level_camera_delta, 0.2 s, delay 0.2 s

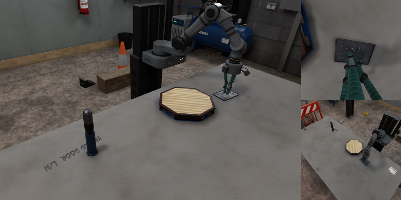R 508 682 1254, -1 100 0, 4 0 100, 11. Base. Camera 715, 2 52 85, 100 -4 0

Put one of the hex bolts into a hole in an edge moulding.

R502503499500500500500
